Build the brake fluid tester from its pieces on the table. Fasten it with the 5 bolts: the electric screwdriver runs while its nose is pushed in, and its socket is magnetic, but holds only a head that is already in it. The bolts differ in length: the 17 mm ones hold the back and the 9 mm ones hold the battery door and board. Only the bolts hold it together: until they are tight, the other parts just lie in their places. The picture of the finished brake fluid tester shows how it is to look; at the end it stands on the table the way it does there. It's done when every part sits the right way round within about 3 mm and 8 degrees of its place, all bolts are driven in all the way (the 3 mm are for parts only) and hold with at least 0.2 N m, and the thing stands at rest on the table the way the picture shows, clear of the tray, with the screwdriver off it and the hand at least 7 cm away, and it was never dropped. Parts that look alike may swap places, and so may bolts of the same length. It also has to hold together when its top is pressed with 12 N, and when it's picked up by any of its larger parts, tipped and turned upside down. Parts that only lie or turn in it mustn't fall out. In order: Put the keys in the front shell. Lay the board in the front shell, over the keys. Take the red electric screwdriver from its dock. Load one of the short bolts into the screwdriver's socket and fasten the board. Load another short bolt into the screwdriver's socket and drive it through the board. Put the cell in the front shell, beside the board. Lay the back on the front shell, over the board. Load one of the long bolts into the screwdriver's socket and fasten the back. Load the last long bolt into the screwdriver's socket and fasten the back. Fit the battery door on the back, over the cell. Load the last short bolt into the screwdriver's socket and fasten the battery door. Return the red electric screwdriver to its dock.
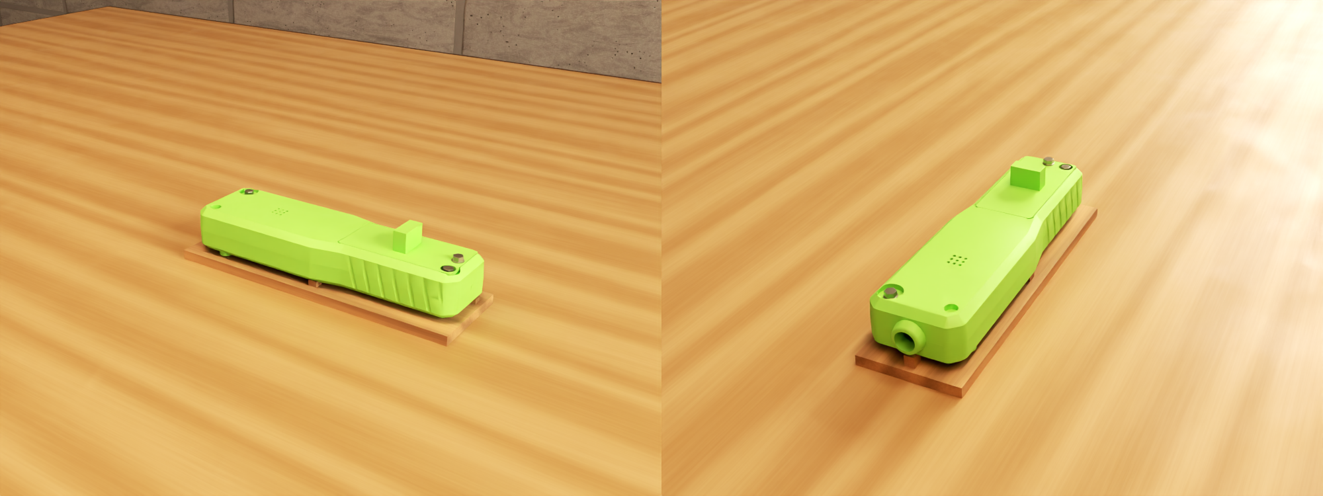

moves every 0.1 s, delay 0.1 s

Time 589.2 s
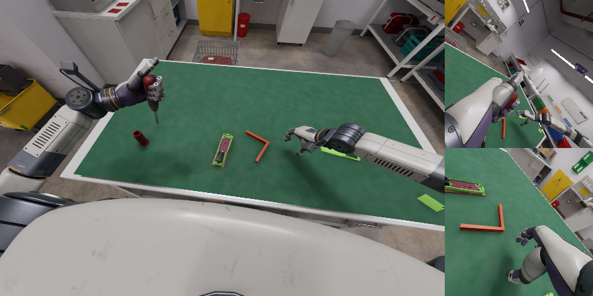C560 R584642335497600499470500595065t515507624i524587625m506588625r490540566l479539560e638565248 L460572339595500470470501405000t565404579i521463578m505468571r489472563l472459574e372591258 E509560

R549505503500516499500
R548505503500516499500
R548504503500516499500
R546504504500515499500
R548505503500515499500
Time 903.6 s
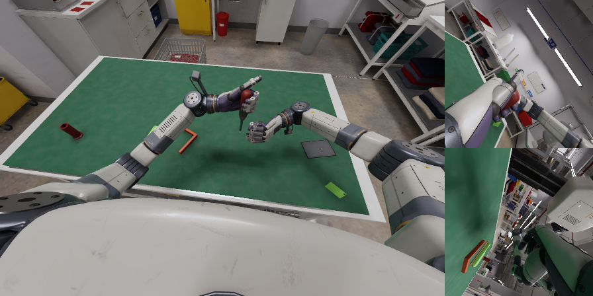C560 R528624341406521528471500404008t518531606i518563608m506544574r490540566l479539560e612583284 L528581334568480430429503430000t564403579i521464582m505470572r489471568l471456576e422615294 E509560

R526493489500504498500t498482510i497525515
R513497489499508497500t499478516i498532517
R501500490498512495500t499471513i500523510 L499500501
R491501490498515494500t501477506i501511501 L494502505501499500500
R487501491498517493500t500488500i501505499 L487505510501497500500
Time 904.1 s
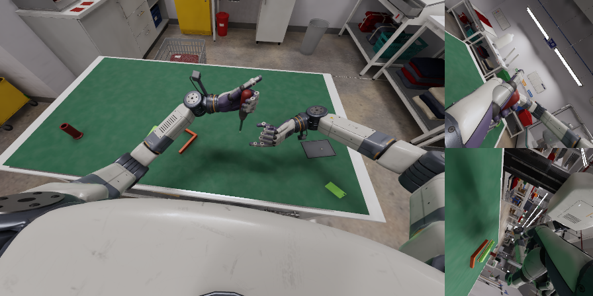C560 R533623336414528543456501410066t516492624i515602625m506544574r490540566l479539560e623579274 L528581334569480430429503430000t564403579i521464582m505470572r489471568l471456576e422616294 E509560

R485502491497518493500t499496499i500503499 L478509517500495501500
R485502492497518493500e512489488 L471511524500494501500
R485503492496518493500 L468512528501493501500
R485502492496518493500t500499500 L469512527501493500500
R485502491496518494500 L476509520501495500500
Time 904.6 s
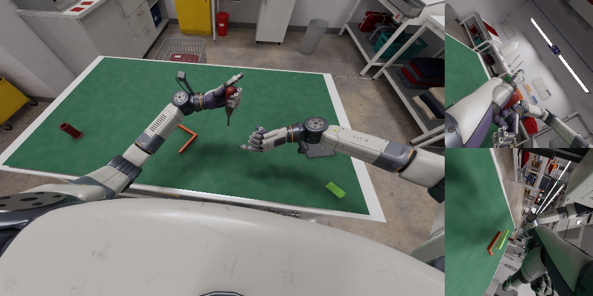C560 R526624333436541565430504429071t515488623i515605624m506544574r490540566l479539560e628573268 L514587347576481438437503422000t564403579i521464582m505470572r489471568l471456576e417615291 E509560

R486501492495518494500 L485506512500497500500
R485501492495518494500 L494502505
R483501492495517495500 L498501502500499501500
R482502492494518496500
R484503494493518495500
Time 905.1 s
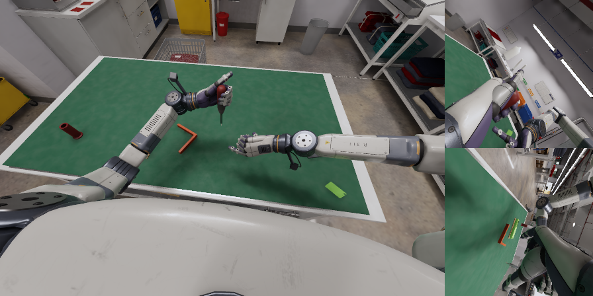C560 R520626330461552576413506451072t515488623i515605624m506544574r490540566l479539560e626561276 L510588350578481440440503420000t564403579i521464582m505470572r489471568l471456576e416615291 E509560

R486504494493518495500e461460543
R486504495494518495500e465480533
R485503494493519496500e469495526
R484502494493518496500e473505521 Le498499501
R484503494492518497500e474511519
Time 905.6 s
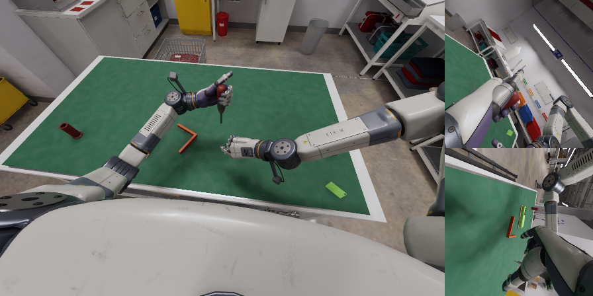C560 R512627327493564576402509484072t515488623i515605624m506544574r490540566l479539560e606545298 L510588350578481440440502420000t564403579i521464582m505470572r489471568l471456576e415615291 E509560

R484502494493518497500 Le499496500
R484504494493518498500
R484503495492518499500
R484501496492518499500
R485502495492518499500
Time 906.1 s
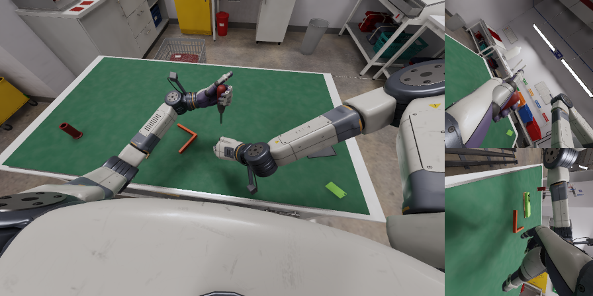C560 R505630324519574564402512515072t515488623i515605624m506544574r490540566l479539560e591550307 L510588350578481440440502420000t564403579i521464582m505470572r489471568l471456576e415615291 E509560

R485502494493518500500
R485502495493518501500e479525506
R485502495492518501500
R486503496492518501500
R486502496493518502500
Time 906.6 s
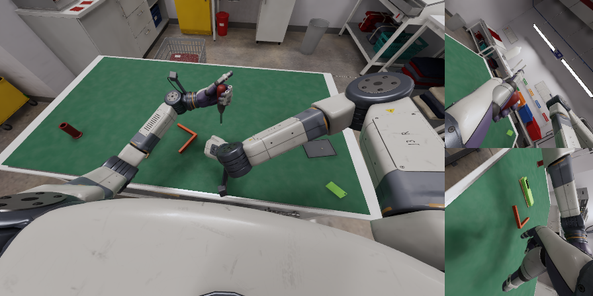C560 R499630321535581546410515541072t515488623i515605624m506544574r490540566l479539560e581557311 L510588350578481440440502420000t564403579i521464582m505470572r489471568l471456576e415615291 E509560

R486503495493518503500
R486503495493518503500
R486503495493518503500
R486503496494518503500
R486503497494518504500
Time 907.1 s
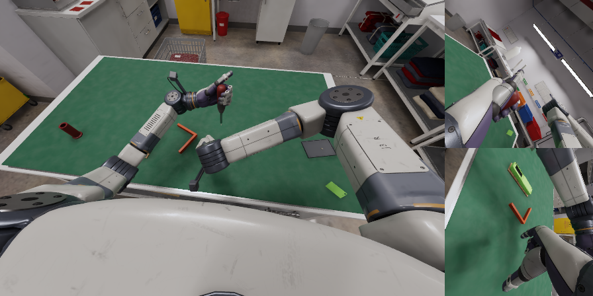C560 R492632318542588522427518566072t515488623i515605624m506544574r490540566l479539560e570565312 L510588350578481440440502420000t564403579i521464582m505470572r489471568l471456576e415615291 E509560

R486503496494518505500
R487503495494518505500
R488503495494518505500
R487503495495518505500e488524492
R487503495495518506500e488521493
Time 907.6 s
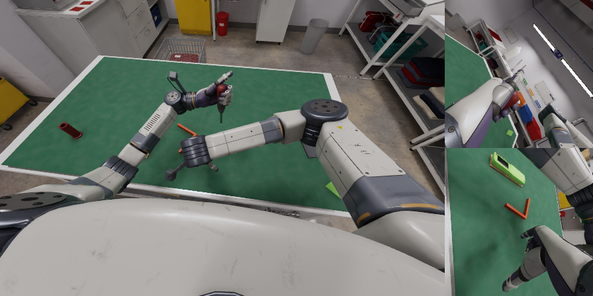C560 R484635314537593497452522585072t515488623i515605624m506544574r490540566l479539560e561577310 L510588350578481440440502420000t564403579i521464582m505470572r489471568l471456576e415615291 E509560

R487503495496518506500
R488503496496518506500
R488503495496518507500
R489504495497518507500
R489504494497518507500
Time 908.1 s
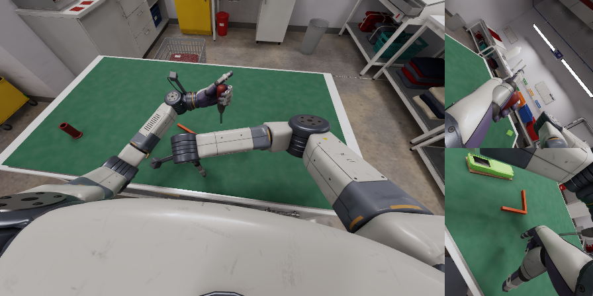C560 R478636311524595481477524594072t515488623i515605624m506544574r490540566l479539560e556583307 L510588350578481440440502420000t564403579i521464582m505470572r489471568l471456576e415615291 E509560

R489503494497518507500
R489503495498518508500e494511493
R490503496499517507500
R491503495499516507500
R492503496499512505500
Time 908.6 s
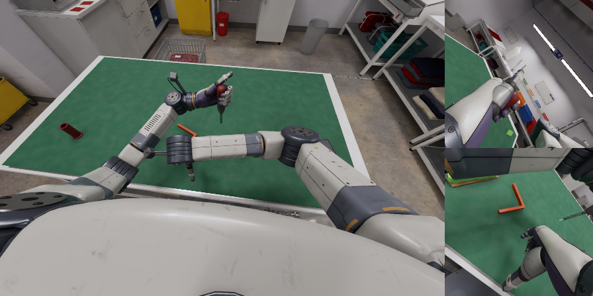C560 R472638309504596473504527596072t515488623i515605624m506544574r490540566l479539560e553591303 L510588350578481440440502420000t564403579i521464582m505470572r489471568l471456576e415615291 E509560

R494502497500508504500
R497501499500504502500
hold
R500500500
hold
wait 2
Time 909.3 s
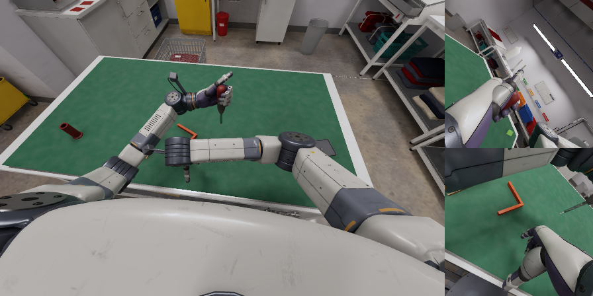C560 R470639308496596472513528595072t515488623i515605624m506544574r490540566l479539560e551594301 L510588350578481440440502420000t564403579i521464582m505470572r489471568l471456576e415615291 E509560

B500503500
B500510500
B499521500
B499533500
B500545500
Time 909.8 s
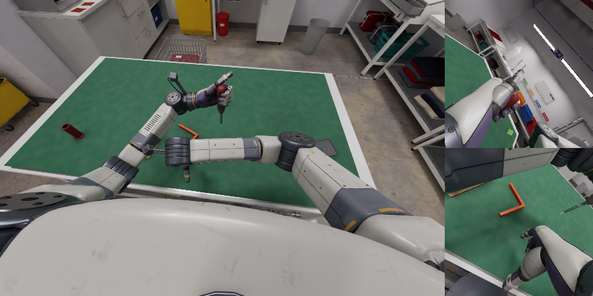C560 R469639308496596472512528595072t515488623i515605624m506544574r490540566l479539560e550594301 L510588350578481440440502420000t564403579i521464582m505470572r489471568l471456576e414615291 E509560

B499553500
B498560500
B499565500
B499567500
B499569500
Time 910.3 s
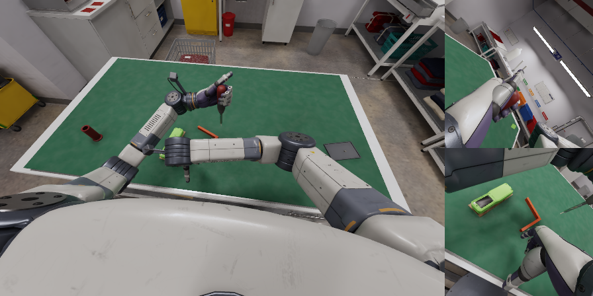C560 R469639308496596472512528595072t515488623i515605624m506544574r490540566l479539560e547594302 L510588350578481440440502420000t564403579i521464582m505470572r489471568l471456576e411615291 E509560

B499567500
B499565500
B499559500
B499552500
B499544500
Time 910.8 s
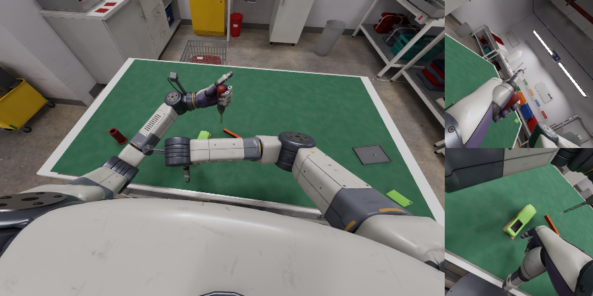C560 R470639308497596472513528595072t515488623i515605624m506544574r490540566l479539560e549594302 L510588350578481440440503420000t564403579i521464582m505470572r489471568l471456576e413615291 E509560

B499534500
B500522500
B500511500
hold
hold
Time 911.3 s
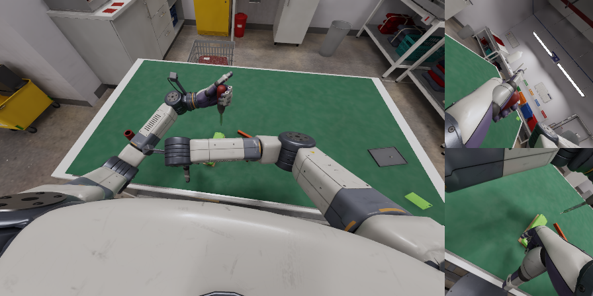C560 R470639307497596472513528595072t515488623i515605624m506544574r490540566l479539560e552594301 L510589350578481440440502420000t564403579i521464582m505470572r489471567l471456576e416615290 E509560

hold
hold
hold
hold
hold
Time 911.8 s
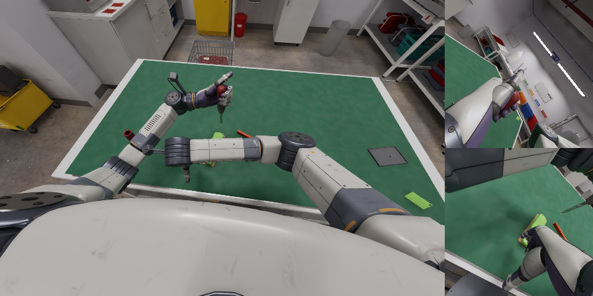C560 R470639308497596472513528595072t515488623i515605624m506544574r490540566l479539560e551594301 L510588350578481440440502420000t564403579i521464582m505470572r489471567l471456576e415615291 E509560

hold
hold
hold
hold
hold
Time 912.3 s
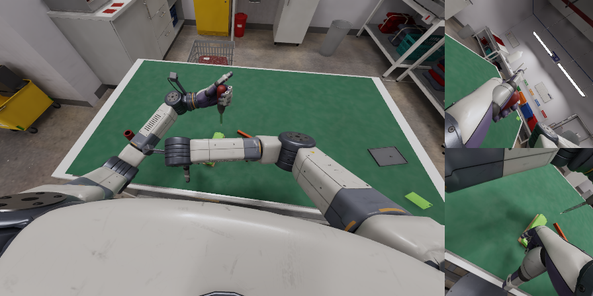C560 R470639308497596472513528595072t515488623i515605624m506544574r490540566l479539560e551594301 L510588350578481440440502420000t564403579i521464582m505470572r489471567l471456576e415615291 E509560

hold
hold
hold
hold
hold
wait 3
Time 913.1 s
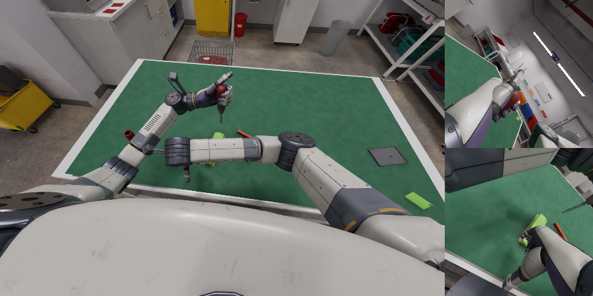C560 R470639308497596472513528595072t515488623i515605624m506544574r490540566l479539560e551594301 L510588350578481440440502420000t564403579i521464582m505470572r489471567l471456576e415615291 E509560

hold
hold
hold
hold
hold
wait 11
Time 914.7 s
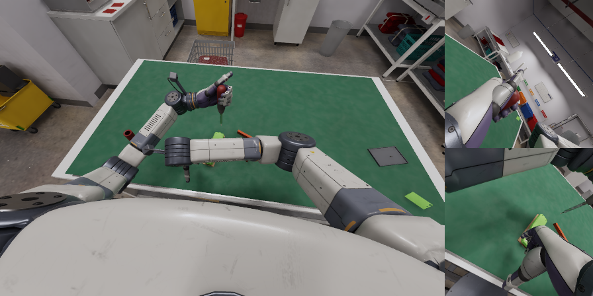C560 R470639308497596472513528595072t515488623i515605624m506544574r490540566l479539560e551594301 L510588350578481440440502420000t564403579i521464582m505470572r489471567l471456576e415615291 E509560

hold
hold
hold
hold
hold
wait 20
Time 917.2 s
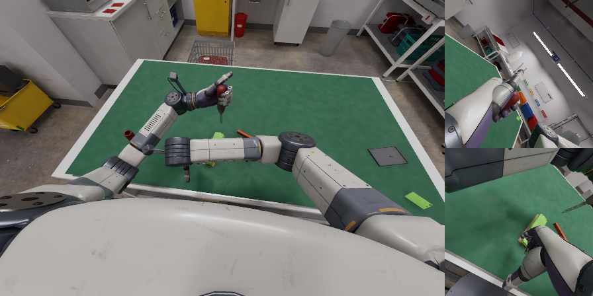C560 R470639308497596472513528595072t515488623i515605624m506544574r490540566l479539560e551594301 L510588350578481440440502420000t564403579i521464582m505470572r489471567l471456576e415615291 E509560

hold
hold
hold
hold
hold
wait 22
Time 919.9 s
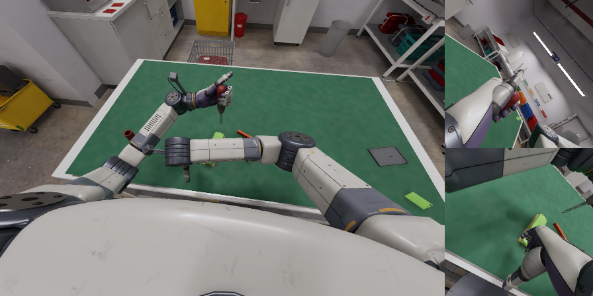C560 R470639308497596472513528595072t515488623i515605624m506544574r490540566l479539560e551594301 L510588350578481440440502420000t564403579i521464582m505470572r489471567l471456576e415615291 E509560

hold
hold
hold
hold
hold
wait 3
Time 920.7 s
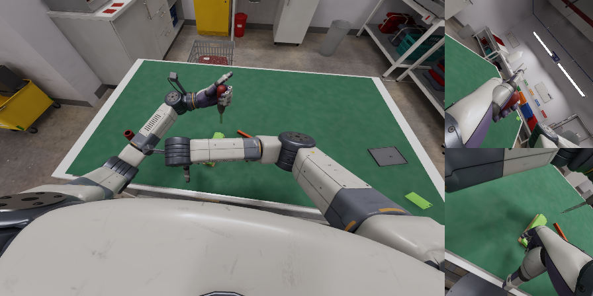C560 R470639308497596472513528595072t515488623i515605624m506544574r490540566l479539560e551594301 L510588350578481440440502420000t564403579i521464582m505470572r489471567l471456576e415615291 E509560

hold
hold
hold
hold
hold
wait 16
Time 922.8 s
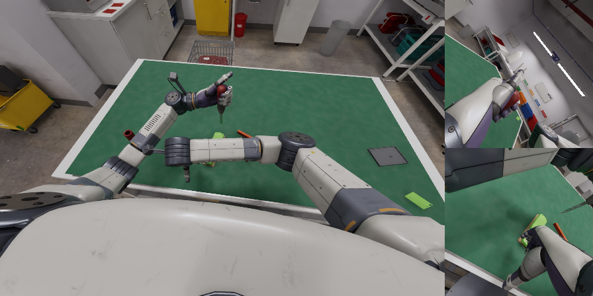C560 R470639308497596472513528595072t515488623i515605624m506544574r490540566l479539560e551594301 L510588350578481440440502420000t564403579i521464582m505470572r489471567l471456576e415615291 E509560

R501503501 L501502500
R502507502 L501507500
R505514505 L501514499
R507519508 L501519500
R508523509 L500523500
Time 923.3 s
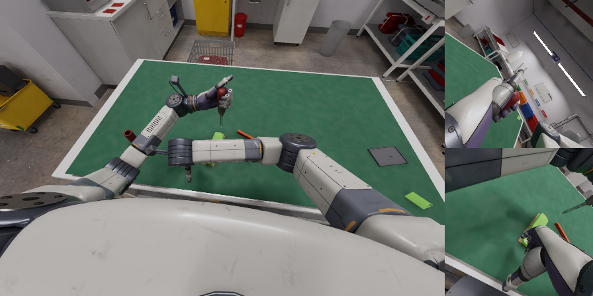C560 R471643309497596472513528595072t515488623i515605624m506544574r490540566l479539560e552595301 L510593350578481440440502420000t564403579i521464582m505470572r489471567l471456576e416616290 E509560

R507524509 L500524500501500500500
R505522507 L500523501
R503519505 L501520501
R502515502e502512491 L501514501500500500500
R501513500 L501511500
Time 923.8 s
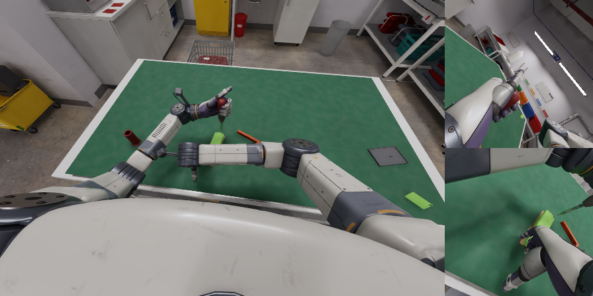C560 R474655313497596472512528595072t515488623i515605624m506544574r490540566l479539560e556600297 L510605351578480440440503420000t564403579i521464582m505470572r489471567l471456576e421619287 E509560

R500509499 L500507500
R500506499 L500504500
R499503499 L500502500
hold
hold
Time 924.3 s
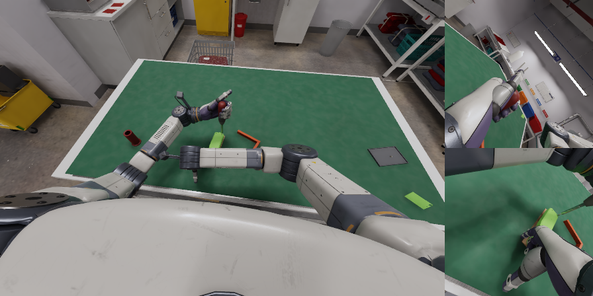C560 R474658313497596472512528595072t515488623i515605624m506544574r490540566l479539560e556602296 L510607351578480441440503420000t564403579i521464582m505470572r489471567l471456576e421620287 E509560

hold
hold
hold
hold
hold
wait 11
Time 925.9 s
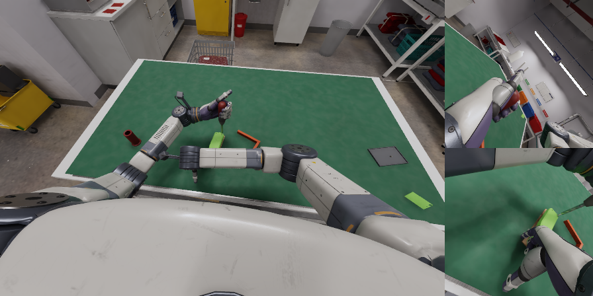C560 R474658313497596472513528595072t515488623i515605624m506544574r490540566l479539560e556602296 L510607351578480440440503420000t564403579i521464582m505470572r489471567l471456576e421620287 E509560

hold
hold
hold
hold
hold
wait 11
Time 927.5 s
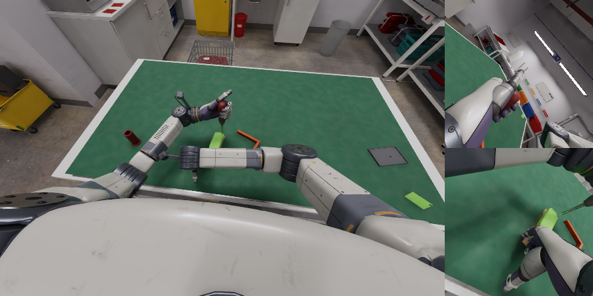C560 R474658313497596472513528595072t515488623i515605624m506544574r490540566l479539560e556602296 L510607351578480440440503420000t564403579i521464582m505470572r489471567l471456576e421620287 E509560

hold
hold
hold
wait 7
L500501500
hold
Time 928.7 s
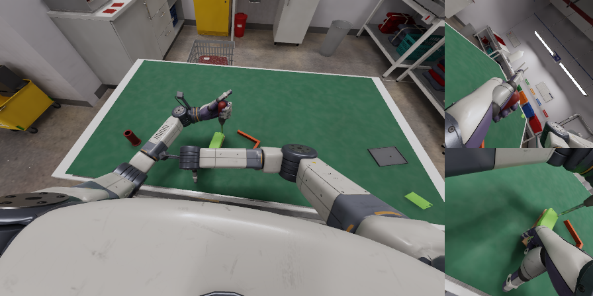C560 R474658313497596472513528595072t515488623i515605624m506544574r490540566l479539560e556602296 L510607351578480440440503420000t564403579i521464582m505470572r489471567l471456576e422620287 E509560

L500502499
hold
L500501500
L500501500
hold
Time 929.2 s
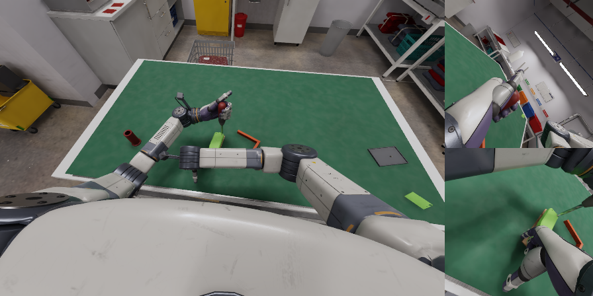C560 R474658313497596472513528595072t515488623i515605624m506544574r490540566l479539560e556602296 L510608351578480441440503420000t564403579i521464582m505470572r489471567l471456576e422620287 E509560

L500501499
hold
L500499500
hold
hold
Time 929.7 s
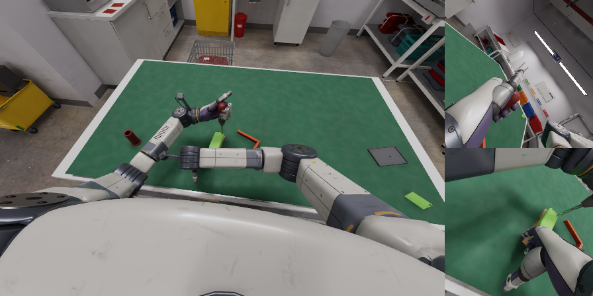C560 R474658313497596472513528595072t515488623i515605624m506544574r490540566l479539560e556602296 L510608351578481440440503420000t564403579i521464582m505470572r489471567l471456576e422620287 E509560

hold
hold
hold
hold
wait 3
L500499499
